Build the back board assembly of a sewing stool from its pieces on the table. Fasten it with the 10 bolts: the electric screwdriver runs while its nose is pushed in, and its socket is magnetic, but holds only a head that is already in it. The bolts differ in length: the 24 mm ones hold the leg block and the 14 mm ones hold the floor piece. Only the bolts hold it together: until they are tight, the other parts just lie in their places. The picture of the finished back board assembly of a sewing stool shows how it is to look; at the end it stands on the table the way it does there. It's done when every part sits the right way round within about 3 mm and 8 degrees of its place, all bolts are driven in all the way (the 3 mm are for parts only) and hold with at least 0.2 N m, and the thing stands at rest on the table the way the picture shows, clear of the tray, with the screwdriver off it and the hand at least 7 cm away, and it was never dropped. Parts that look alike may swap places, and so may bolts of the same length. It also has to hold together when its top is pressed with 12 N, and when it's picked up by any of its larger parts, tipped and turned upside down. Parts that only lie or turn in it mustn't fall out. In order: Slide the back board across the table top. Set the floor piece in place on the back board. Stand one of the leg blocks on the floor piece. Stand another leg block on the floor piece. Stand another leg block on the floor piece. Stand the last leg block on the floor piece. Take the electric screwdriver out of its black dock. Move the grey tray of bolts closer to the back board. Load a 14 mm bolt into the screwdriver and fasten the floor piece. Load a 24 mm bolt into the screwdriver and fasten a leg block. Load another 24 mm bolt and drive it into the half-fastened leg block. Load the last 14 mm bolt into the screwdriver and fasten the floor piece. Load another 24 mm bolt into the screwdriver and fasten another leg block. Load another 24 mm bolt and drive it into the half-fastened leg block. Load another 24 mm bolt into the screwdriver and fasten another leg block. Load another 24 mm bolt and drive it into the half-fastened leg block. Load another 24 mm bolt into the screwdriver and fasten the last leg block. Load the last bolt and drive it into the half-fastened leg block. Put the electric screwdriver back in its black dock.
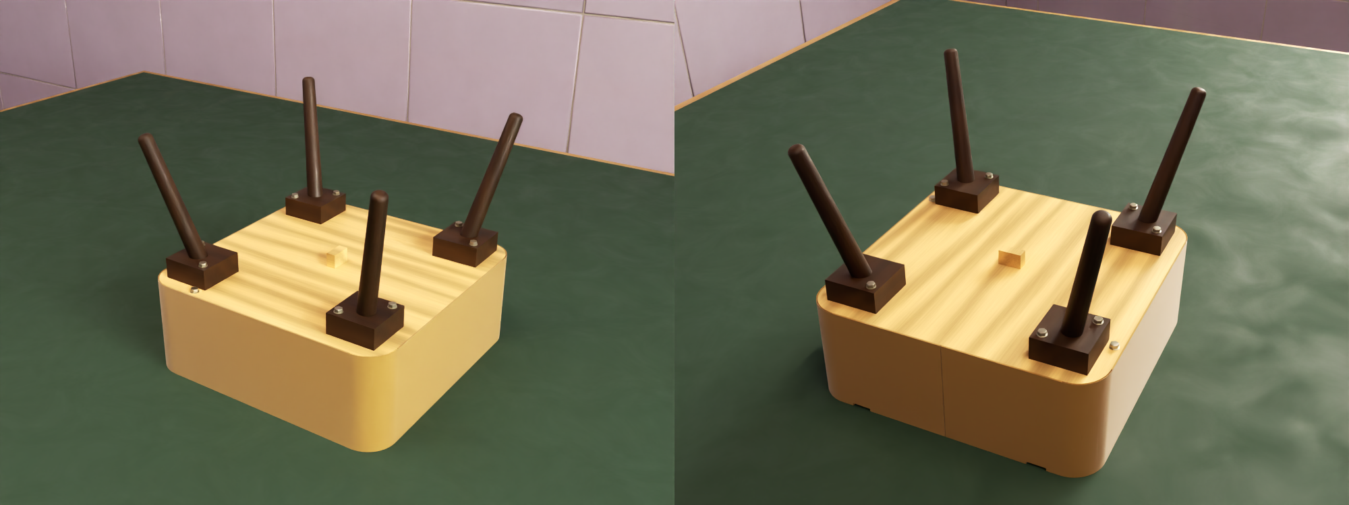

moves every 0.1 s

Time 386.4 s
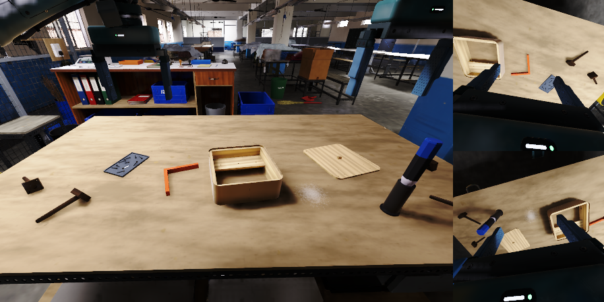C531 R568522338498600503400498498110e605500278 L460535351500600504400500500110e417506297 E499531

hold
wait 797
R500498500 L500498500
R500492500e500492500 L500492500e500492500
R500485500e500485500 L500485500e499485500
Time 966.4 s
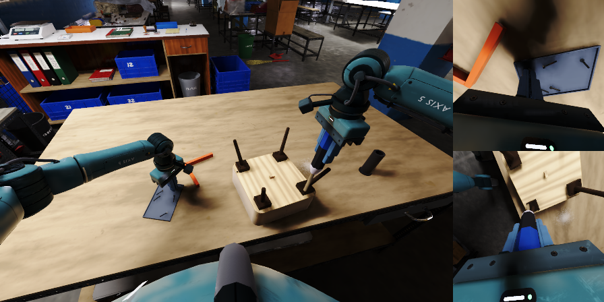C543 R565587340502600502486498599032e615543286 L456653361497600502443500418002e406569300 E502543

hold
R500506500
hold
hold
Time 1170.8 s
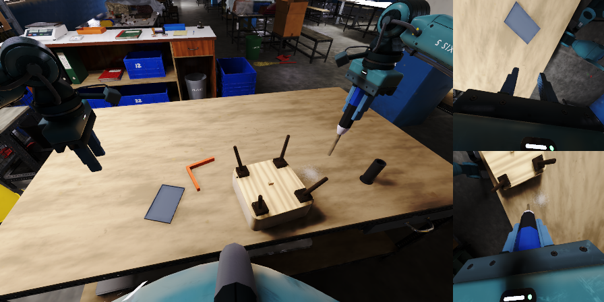C543 R588571365502600502486498599032e606531292 L426585334497600499529500404040e374545277 E502543

B505470532
B506467535
B506466535
B506468534
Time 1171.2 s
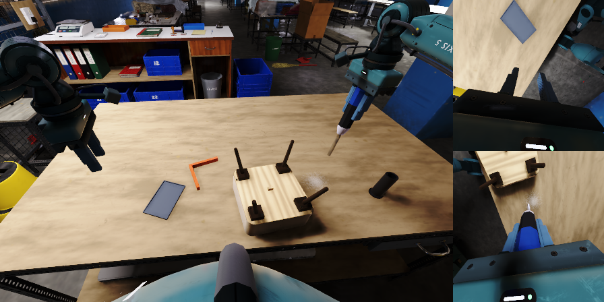C543 R588572365502600502486498599032e606531291 L426585334497600499529500404040e373545277 E502543

B506469533
B505472530
B504476526
B503482519
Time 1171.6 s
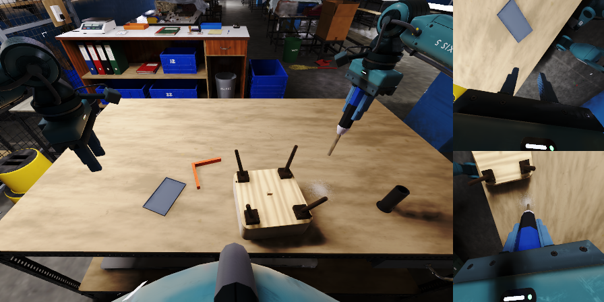C543 R588572365502600502486498599032e606531292 L426585334497600499529500404040e374545277 E502543

B502489512
B501496505
hold
hold
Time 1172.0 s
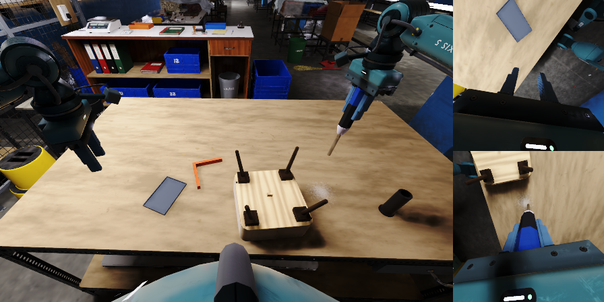C543 R588572365502600502486498599032e607531293 L426586334497600499529500404040e375545276 E502543

hold
hold
hold
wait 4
E499500
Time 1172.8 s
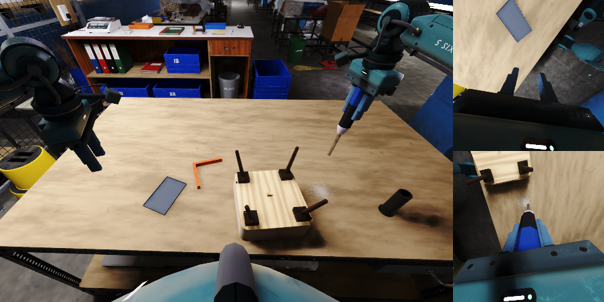C543 R588572365502600502486498599032e607531293 L426586334497600499529500404040e375545276 E502543

E485499
E458498
E426497
E405497
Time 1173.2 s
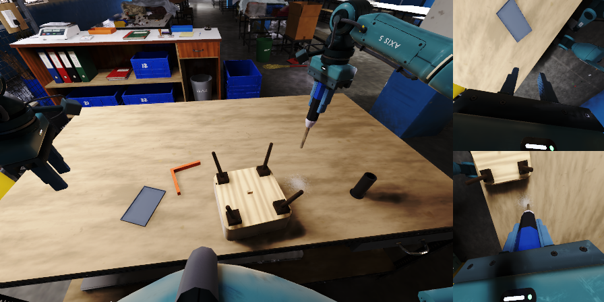C542 R560572380501600502467498594032e593531313 L408586317497600498547500412040e368546251 E491543

E402497
E422498
hold
hold
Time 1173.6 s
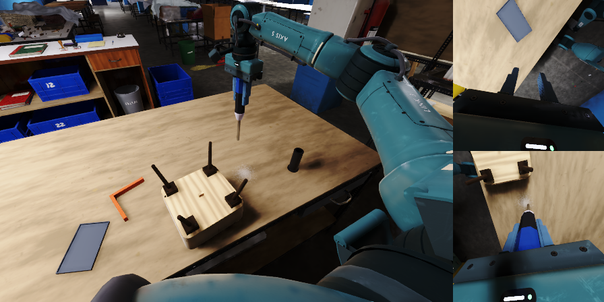C542 R511572391501600503439498580032e563531337 L385586284498600497572500431040e369546209 E473542

hold
hold
hold
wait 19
R502499500
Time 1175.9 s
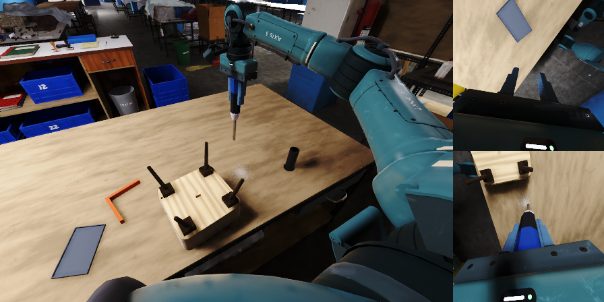C542 R509572391501600503438498579032e561531338 L385586283498600497573500432040e369546207 E472542

R507500501
R515502502
R525504503
R535506504
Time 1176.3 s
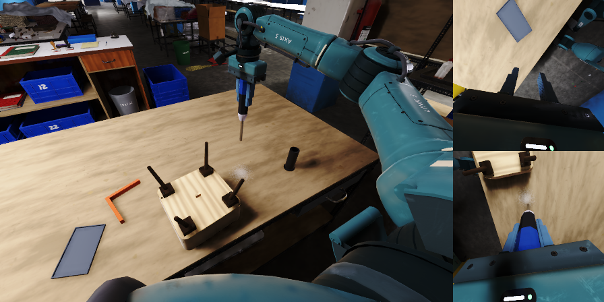C542 R517574392501600503438498579032e566532337 L385586283498600497573500432040e369546207 E472542

R543507505
R547508506
R547509505
R546510504
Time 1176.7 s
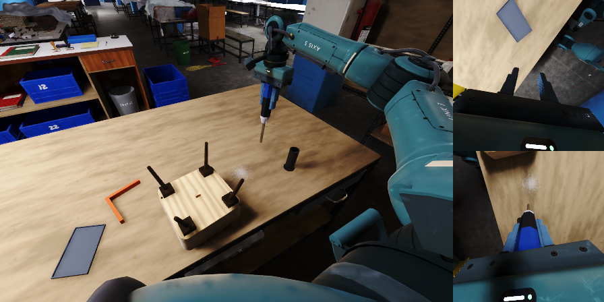C542 R538578395500600503438498579032e579534333 L385586283498600497573500432040e369546207 E472542

R547510504
R547509504
R548508505
R546508505
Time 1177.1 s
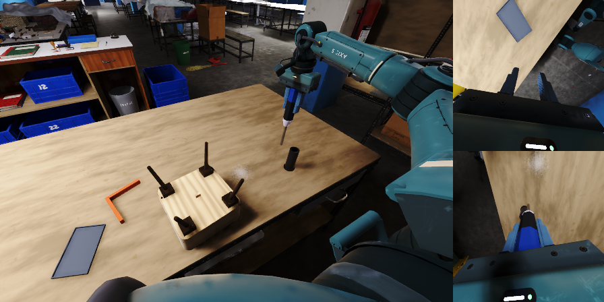C542 R558583397500600503438498579032e589537328 L385586283498600497573500432040e369546207 E472542

R540508504
R532506503
R522503502
R512501501
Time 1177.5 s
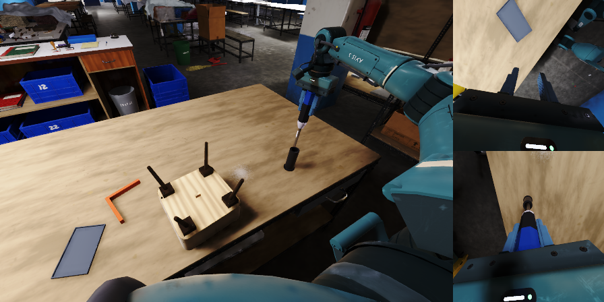C542 R571585398500600503438498579032e593538325 L385586283498600497573500432040e369546207 E472542

R505500501
hold
hold
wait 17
R500499499
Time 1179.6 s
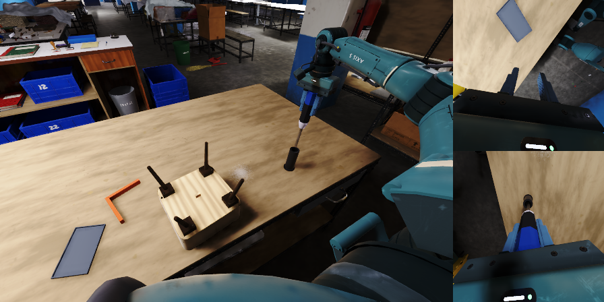C542 R572586398501600503438498579032e594538325 L385586283498600497573500432040e369546207 E472542

R501502498
R501507498
R500513499
R500519500
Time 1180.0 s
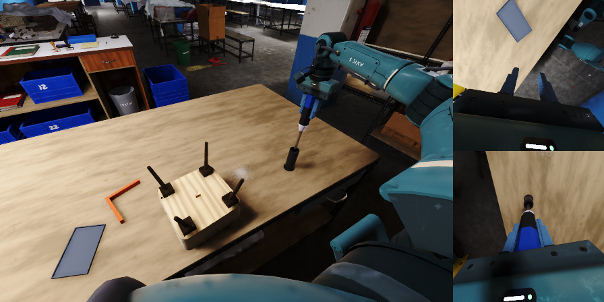C542 R572589398501600503438498579032e594539324 L385586283498600497573500432040e369546207 E472542

R501526500
R500529500
R500529500
R499527499
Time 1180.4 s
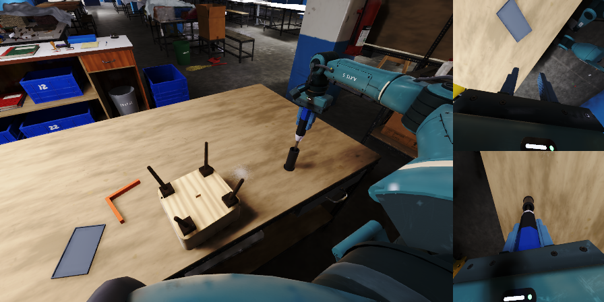C542 R572602398501600503438498579032e594543324 L385586283498600497573500432040e369546207 E472542

R500523499
R500518500
R500513500
R500509500
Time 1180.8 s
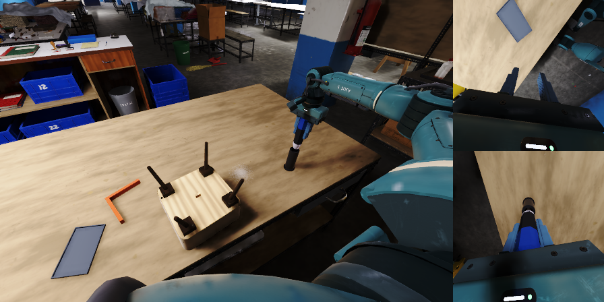C542 R572611398501600503438498579032e594545324 L385586283498600497573500432040e369546207 E472542

R500507499
R500505499e499498501
R500503500
R500501501
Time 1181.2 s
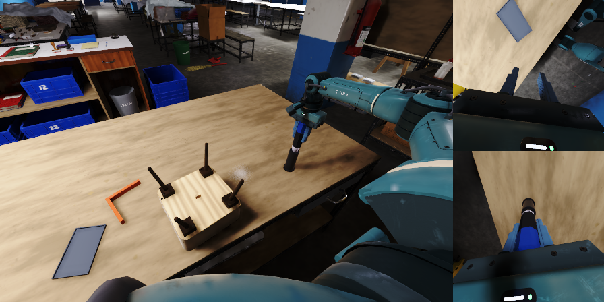C542 R572615398501600503438498579032e593546325 L385587283498600497573500432040e369546207 E472542

R501501500
hold
hold
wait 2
R500500500
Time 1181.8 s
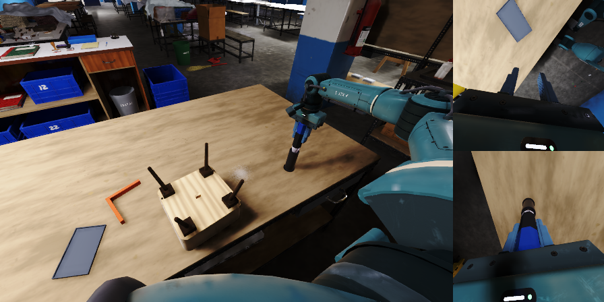C542 R572615398500600503438498579032e593547325 L385587283498600497573500432040e369546207 E472542

R500503499
R501504499
R501503500
R502502500
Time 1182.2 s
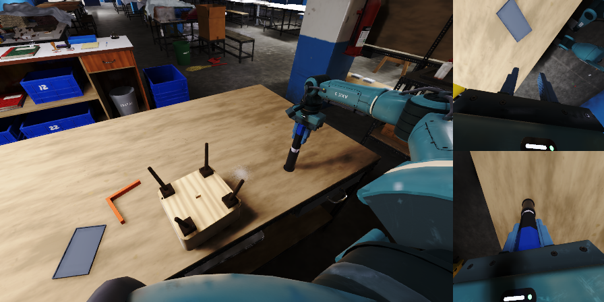C542 R572616398500600503438497579032e593547325 L385587283498600497573500432040e369546207 E472542

hold
hold
hold
R502503500500499499525
hold
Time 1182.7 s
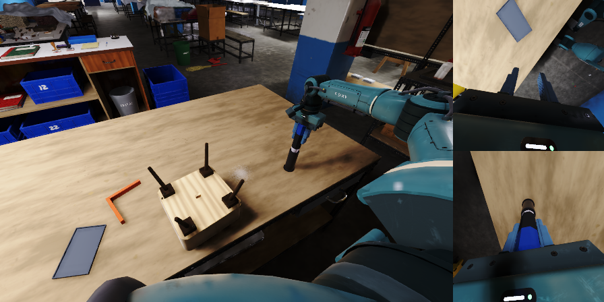C542 R572617398500600503438498578036e593547325 L385587283498600497573500432040e369546207 E472542

hold
hold
hold
R499500500
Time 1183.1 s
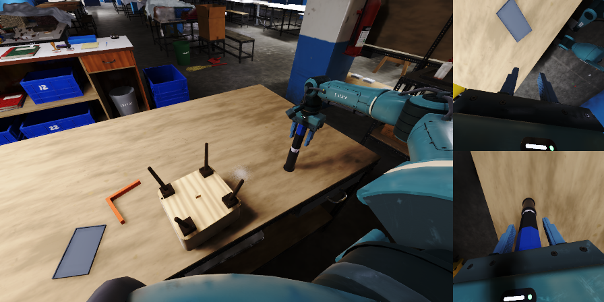C542 R572617398501600503438498578057e593547325 L385587283498600497573500432040e369546207 E472542

hold
hold
R500499500
R500493500
R500486500
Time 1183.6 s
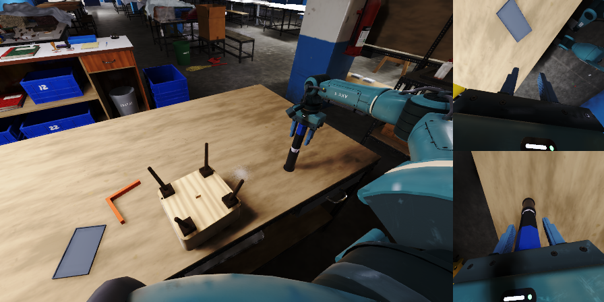C542 R572615398501600503438498578057e593547325 L385587283498600497573500432040e369546207 E472542

R500477500
R500468499
R500462499
R500459500
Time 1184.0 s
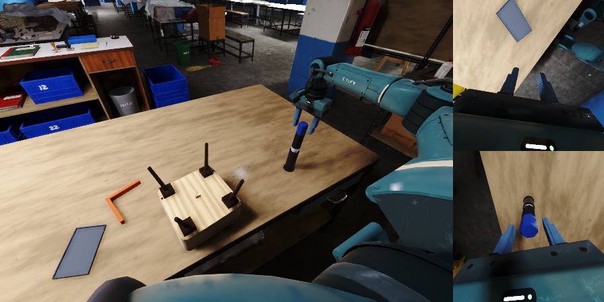C542 R572601398501600503438498578057e595543324 L385587283498600497573500432040e369546207 E472542

R500462500
R500467500
R500475500
R500484501
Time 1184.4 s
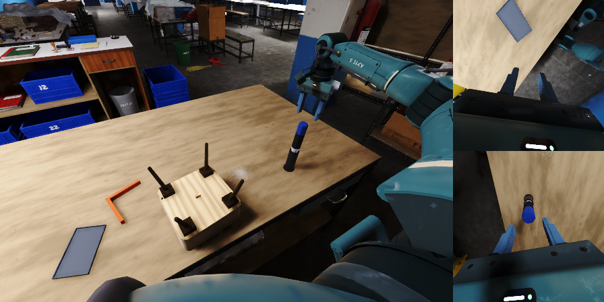C542 R572588398501600503438498578057e595539324 L385587283498600497573500432040e369546207 E472542

R500492501
hold
hold
hold
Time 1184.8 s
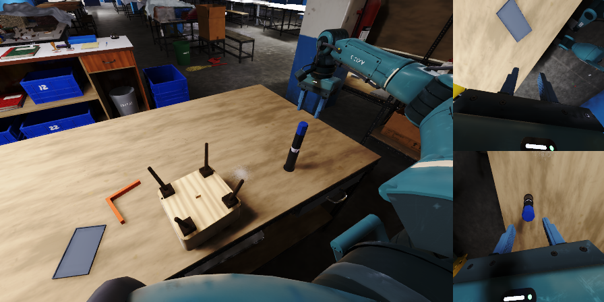C542 R572586398501600503438498578057e594539325 L385587283498600497573500432040e369546207 E472542

hold
hold
hold
hold
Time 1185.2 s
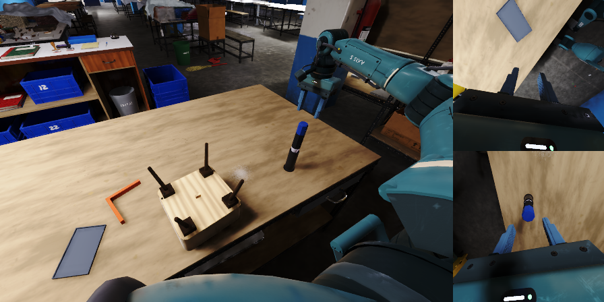C542 R572586398501600503438498578057e594539325 L385587283498600497573500432040e369546207 E472542

hold
hold
hold
hold
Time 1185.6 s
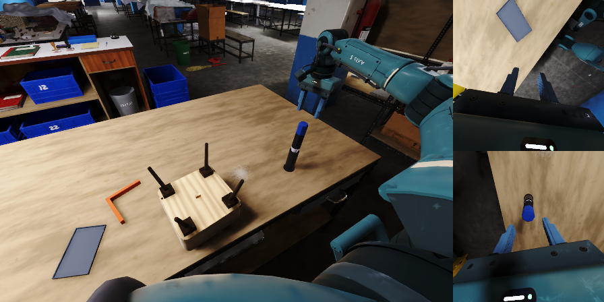C542 R572586398501600503438498578057e594539325 L385587283498600497573500432040e369546207 E472542

done
